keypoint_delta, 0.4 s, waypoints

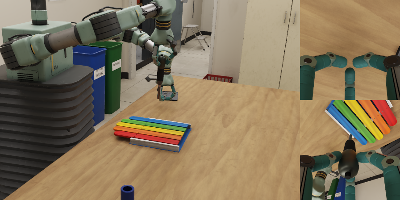R 54 334 1410, -1 97 23, -100 -2 4, 28, tips 0 -24 144, 18 11 143, -18 11 143. L 90 622 1735, 0 100 0, -48 0 88, 12, tips 0 14 133, 12 -7 133, -13 -7 133. Base. Camera 1421, 1 34 94, 100 -2 0

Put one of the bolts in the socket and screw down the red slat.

R500499499485499501515500500t500513495i484492492m518490489 L500500499498499505502499497t500501500i500500500m500500500 B509598529
